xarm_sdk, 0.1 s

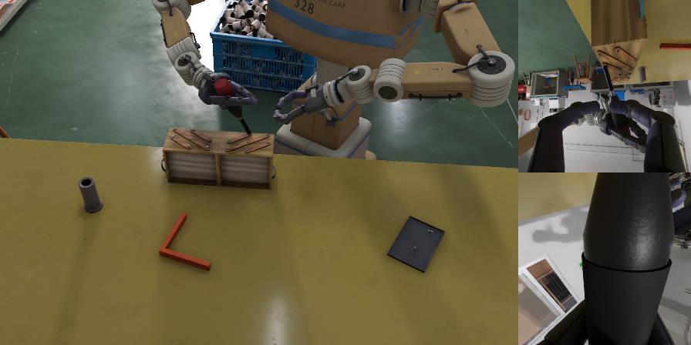R 499 4 1045, 34 94 8, -87 28 40, 0, tips 0 24 142, 0 31 157. L 390 32 979, 30 -81 -50, 94 34 0, 12, tips 0 14 130, 0 -14 131. Base. Camera 1282 576 1781, -60 -39 -70, -56 83 1
right.set_servo_cartesian([499.2, 3.8, 1044.7, 79.0, 66.1, 150.2])
right.set_gripper_position(0)
right.move_thumb(0.0, 24.3, 142.4)
right.move_index(0.0, 30.5, 157.3)
left.set_servo_cartesian([389.7, 32.3, 979.0, -179.8, 60.0, 110.1])
left.set_gripper_position(79)
left.move_thumb(0.0, 14.5, 130.0)
left.move_index(0.0, -13.8, 130.9)
base.move(0.0, 0.0, 0.0)

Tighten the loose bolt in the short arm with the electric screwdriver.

right.set_servo_cartesian([507.8, -1.0, 1046.2, 78.7, 62.2, 149.5])
right.move_thumb(15.0, 57.3, 108.4)
right.move_index(-14.0, -31.5, 133.3)
left.set_servo_cartesian([389.5, 32.3, 979.1, -179.9, 60.0, 110.0])
left.set_gripper_position(77)
left.move_thumb(0.0, 13.9, 130.1)
left.move_index(0.0, -14.5, 130.9)
